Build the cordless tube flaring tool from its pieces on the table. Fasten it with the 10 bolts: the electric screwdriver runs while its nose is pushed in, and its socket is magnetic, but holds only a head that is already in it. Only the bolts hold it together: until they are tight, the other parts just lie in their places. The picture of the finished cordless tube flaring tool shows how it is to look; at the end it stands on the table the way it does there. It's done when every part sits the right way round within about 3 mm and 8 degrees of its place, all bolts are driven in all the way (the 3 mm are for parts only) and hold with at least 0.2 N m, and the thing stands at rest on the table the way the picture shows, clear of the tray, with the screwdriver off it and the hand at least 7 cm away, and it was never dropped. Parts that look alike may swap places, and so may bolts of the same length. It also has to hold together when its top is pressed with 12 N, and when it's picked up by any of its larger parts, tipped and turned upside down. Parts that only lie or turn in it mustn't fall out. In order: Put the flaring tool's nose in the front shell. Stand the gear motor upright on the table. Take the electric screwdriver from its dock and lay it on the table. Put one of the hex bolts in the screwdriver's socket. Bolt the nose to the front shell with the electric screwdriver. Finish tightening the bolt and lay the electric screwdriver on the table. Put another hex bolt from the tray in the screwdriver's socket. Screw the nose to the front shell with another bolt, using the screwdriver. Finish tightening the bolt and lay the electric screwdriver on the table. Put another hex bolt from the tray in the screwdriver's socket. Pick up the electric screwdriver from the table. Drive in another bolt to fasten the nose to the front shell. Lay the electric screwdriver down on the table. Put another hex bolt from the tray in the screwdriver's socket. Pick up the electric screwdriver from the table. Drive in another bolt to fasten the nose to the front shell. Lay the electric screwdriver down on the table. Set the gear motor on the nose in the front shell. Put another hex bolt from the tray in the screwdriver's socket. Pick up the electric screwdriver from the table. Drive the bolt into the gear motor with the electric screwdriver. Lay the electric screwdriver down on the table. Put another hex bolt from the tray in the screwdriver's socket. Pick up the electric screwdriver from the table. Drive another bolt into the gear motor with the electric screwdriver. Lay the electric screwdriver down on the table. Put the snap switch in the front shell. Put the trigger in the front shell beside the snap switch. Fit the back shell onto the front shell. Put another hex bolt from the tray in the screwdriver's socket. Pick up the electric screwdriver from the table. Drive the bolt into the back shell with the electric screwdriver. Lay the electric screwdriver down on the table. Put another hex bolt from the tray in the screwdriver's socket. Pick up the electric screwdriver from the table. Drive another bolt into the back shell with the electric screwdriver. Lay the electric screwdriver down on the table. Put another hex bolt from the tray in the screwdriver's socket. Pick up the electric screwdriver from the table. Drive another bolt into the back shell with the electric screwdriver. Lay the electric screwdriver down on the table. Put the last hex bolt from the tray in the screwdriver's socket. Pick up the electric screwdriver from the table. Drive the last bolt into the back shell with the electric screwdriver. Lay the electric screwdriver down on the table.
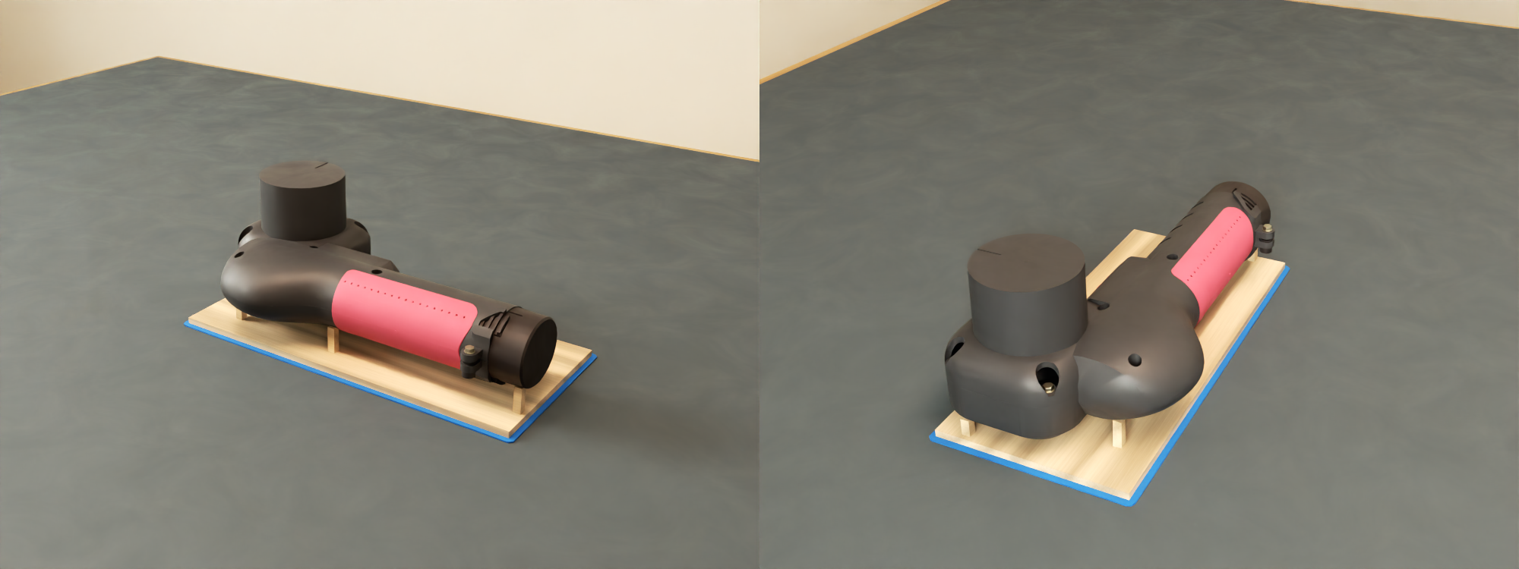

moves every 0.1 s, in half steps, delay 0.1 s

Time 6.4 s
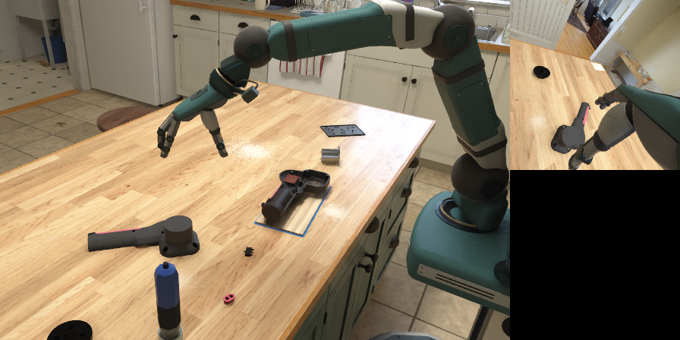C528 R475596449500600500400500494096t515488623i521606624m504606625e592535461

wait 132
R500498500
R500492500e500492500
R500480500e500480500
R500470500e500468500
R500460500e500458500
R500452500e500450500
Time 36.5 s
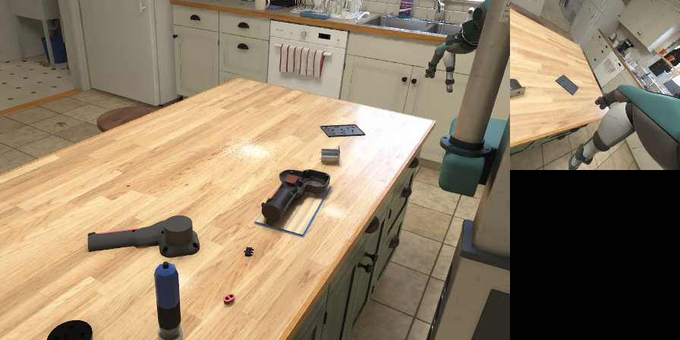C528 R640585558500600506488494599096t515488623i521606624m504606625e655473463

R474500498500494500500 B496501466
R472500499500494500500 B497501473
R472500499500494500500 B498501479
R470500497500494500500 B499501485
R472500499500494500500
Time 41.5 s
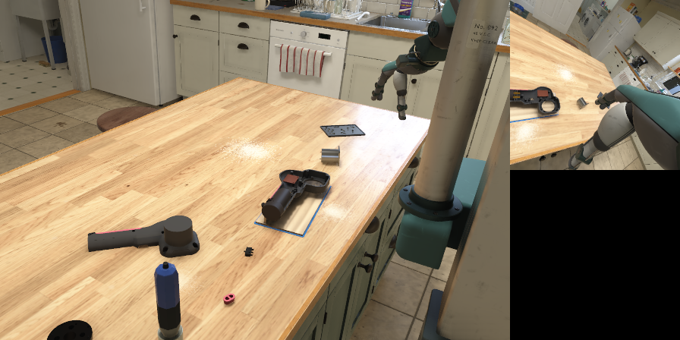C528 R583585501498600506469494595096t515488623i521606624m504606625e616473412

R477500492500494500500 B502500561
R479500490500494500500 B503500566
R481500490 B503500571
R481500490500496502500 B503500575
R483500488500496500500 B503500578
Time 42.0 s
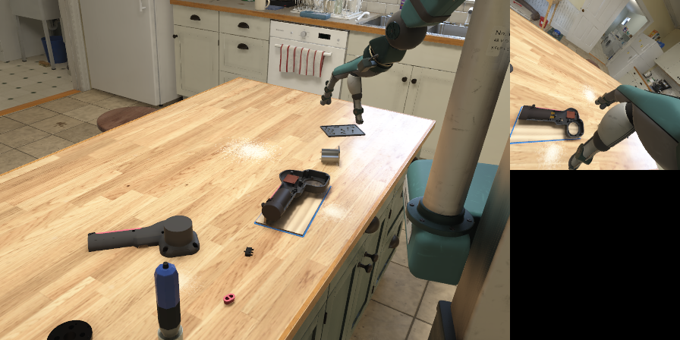C528 R552585489497600505444494583096t515488623i521606624m504606625e608473412

R485500489500496500500 B503500582
R489500489500496500500 B503500585
R491500489 B503500587
R493498489500498500500 B503500588
R495498493500498500500 B503500590
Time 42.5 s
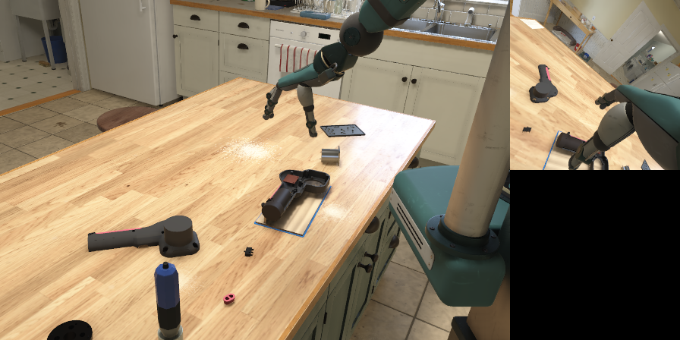C528 R521585464495600503420494560096t515488623i521606624m504606625e599473410

R497500494 B504500590
B504500590
R498500498 B503500590
B503500589
R502500500 B503500587
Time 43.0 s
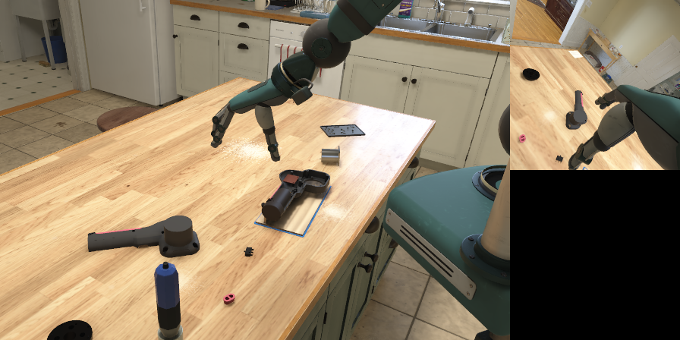C528 R498585426495600501404494528096t515488623i521606624m504606625e590473403

R502500504 B504500585
R501500508500502500500 B503500582
R501498510 B503500579
R503500510500502500500 B503500575
R503500512500504500500 B503500571
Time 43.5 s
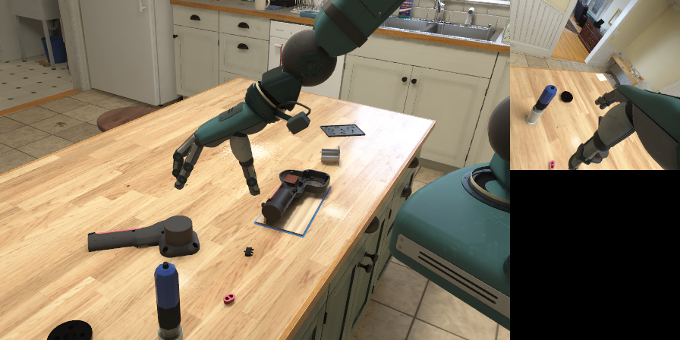C528 R491585396495600500400495502096t515488623i521606624m504606625e586473398

R501500516 B503500567
R500500518500504500500 B502500562
R500500520500504500500 B502500557
R498500522500506500500 B502500550
R496498524500506500500 B502500545
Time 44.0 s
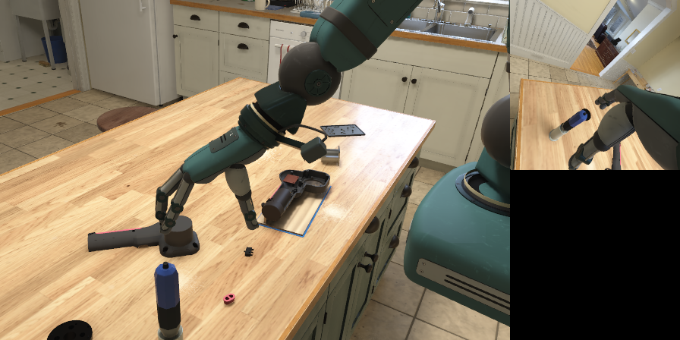C528 R491585370495600499402495481096t515488623i521606624m504606625e583473392

R496500526500506500500 B502500539
R496500526500506502500 B501500532
R496500526500506502500 B501500525
R496500528500506500500 B501500519
R494500528502506500500 B501500512
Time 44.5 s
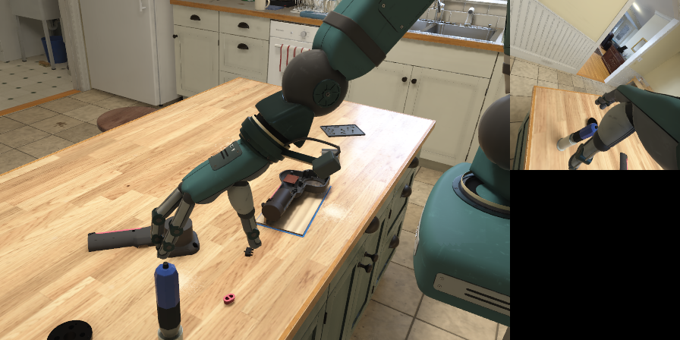C528 R492585362494600498404494474096t515488623i521606624m504606625e583473390

R494500528500506500500 B500500506
R496498528500506500500
R496498524500506500500
R496500518
hold
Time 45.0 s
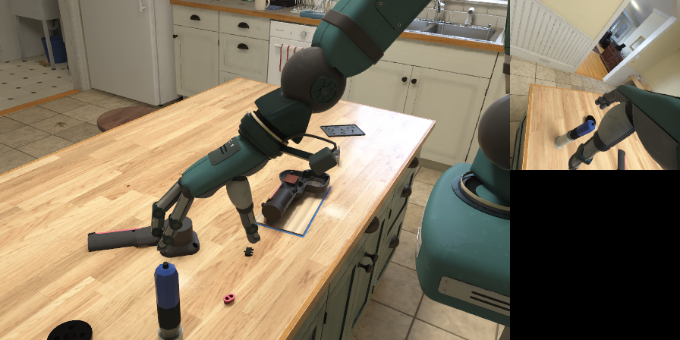C528 R491585366494600499403494478096t515488623i521606624m504606625e583473391

R499500506
R500500504500500500500
R500500502
hold
hold
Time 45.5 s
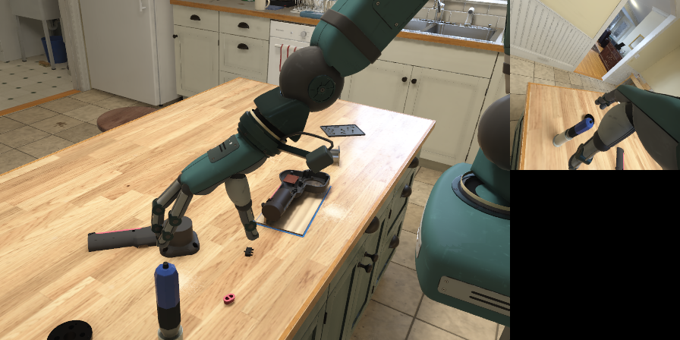C528 R491585367494600499403494478096t515488623i521606624m504606625e582473391

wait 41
Ri499500500m500495500
Ri497500500m500471496
Ri495500500m501447477
Ri495500500m502447460
Rm502468455
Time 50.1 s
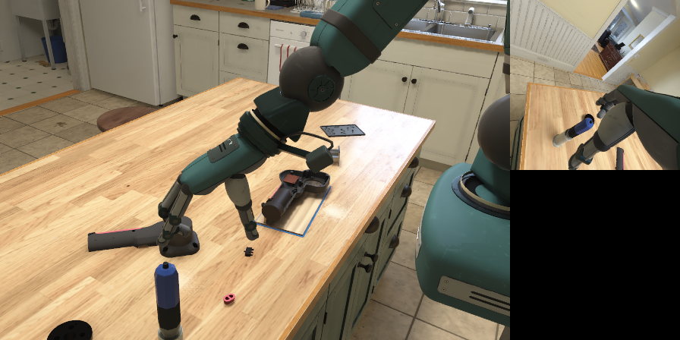C528 R491585367494600499403494478077t515488623i517605624m505555604e583473391

Rm501489471
hold
Rm500499496
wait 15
R500498500
R498484502
